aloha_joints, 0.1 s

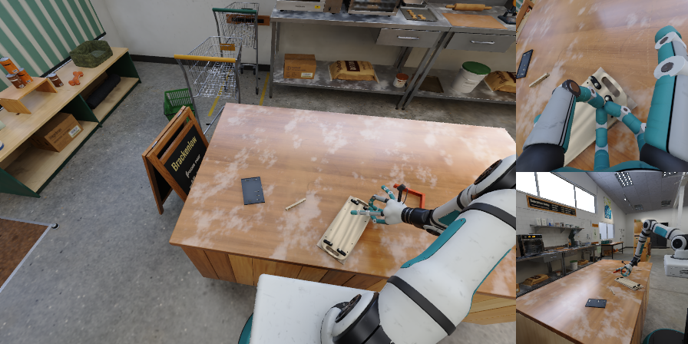R joints 42 58 101 75 52 27, 568 -204 53, 54 54 -64, -45 -45 -77, 5, tips 0 -9 131, 103 -34 136, 7 8 132, -7 9 132, -103 -34 138. Torso joints 720. Base. Camera 17 196 900, 61 9 -78, 15 -99 0
[0.739, 1.019, 1.756, 1.314, 0.914, 0.474, 0.03, 0.000, -0.009, 0.131, 0.103, -0.034, 0.136, 0.007, 0.008, 0.132, -0.007, 0.009, 0.132, -0.103, -0.034, 0.138, 0.720, 0.000, 0.000, 0.000]

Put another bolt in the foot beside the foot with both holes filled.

[0.737, 1.041, 1.749, 1.342, 0.904, 0.454, 0.02, 0.000, -0.009, 0.131, 0.104, -0.034, 0.136, 0.006, 0.008, 0.131, -0.006, 0.008, 0.131, -0.107, -0.035, 0.134, 0.720, 0.000, 0.000, 0.000]
